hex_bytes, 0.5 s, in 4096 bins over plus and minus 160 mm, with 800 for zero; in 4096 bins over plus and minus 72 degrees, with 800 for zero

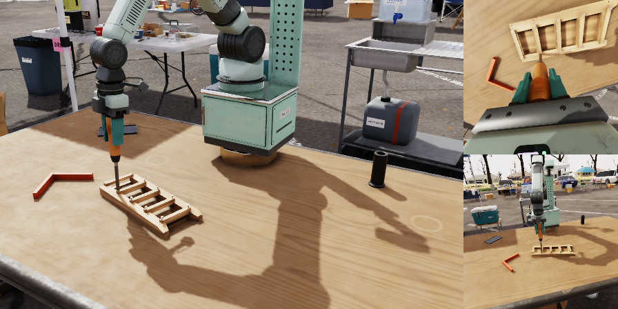R -314 427 1083, -4 100 -5, 69 -1 -73, 34. Camera 616, 0 40 92, 100 0 0

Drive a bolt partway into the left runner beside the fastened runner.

A807F28357FD5EE7FCFFF
